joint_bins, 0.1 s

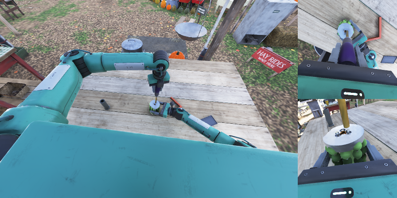R joints 20 31 -62 86 -41 26 -112, 496 13 70, 26 95 -17, 96 -27 0, 83. L joints 78 20 -86 106 -102 92 -74, 503 2 292, 0 0 -100, 35 -94 0, 34. Torso joints 770. Base. Camera 125 7 786, 52 7 -85, 12 -99 0

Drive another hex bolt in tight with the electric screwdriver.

128 128 128 128 128 128 128 168 128 128 128 128 128 128 128 56 128 128 128 128
